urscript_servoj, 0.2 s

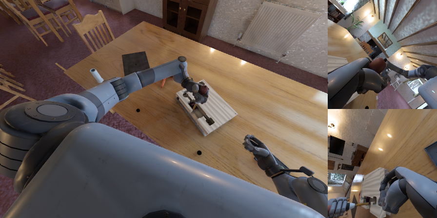R joints -49 52 10 124 131 -29 27, 359 -286 121, 35 94 1, 77 -29 -56, 0, tips 18 39 107, 24 50 109, 6 43 72, -13 41 64. L joints 44 28 -46 73 143 -89 -2, 407 -42 217, -97 -24 3, -24 97 -3, 0, tips 38 -59 105, 24 -37 70, 6 -36 69, -12 -33 63. Torso joints 673. Base. Head 21 62. Camera 109 23 648, 44 17 -88, 36 -93 0
servoj([-0.8480, 0.9150, 0.1823, 2.1598, 2.2841, -0.5079, 0.4775]) # right
rq_move(255) # right
set_thumb([0.018, 0.039, 0.107]) # right
set_index([0.024, 0.050, 0.109]) # right
set_middle([0.006, 0.043, 0.072]) # right
set_ring([-0.013, 0.041, 0.064]) # right
servoj([0.7632, 0.4802, -0.8102, 1.2679, 2.4882, -1.5538, -0.0432]) # left
rq_move(255) # left
set_thumb([0.038, -0.059, 0.105]) # left
set_index([0.024, -0.037, 0.070]) # left
set_middle([0.006, -0.036, 0.069]) # left
set_ring([-0.012, -0.033, 0.063]) # left
set_torso([0.673])
set_base([0.000, 0.000, 0.0000])
set_head([0.3657, 1.0858])

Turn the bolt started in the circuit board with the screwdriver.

servoj([-0.8470, 0.9155, 0.1823, 2.1590, 2.2844, -0.5083, 0.4782]) # right
set_thumb([0.018, 0.040, 0.107]) # right
set_index([0.024, 0.050, 0.108]) # right
servoj([0.7603, 0.4726, -0.8066, 1.2561, 2.4909, -1.5635, -0.0551]) # left
set_thumb([0.037, -0.062, 0.103]) # left
set_index([0.022, -0.044, 0.057]) # left
set_middle([0.009, -0.047, 0.060]) # left
set_ring([-0.010, -0.044, 0.052]) # left
set_base([0.000, 0.000, -0.0003])
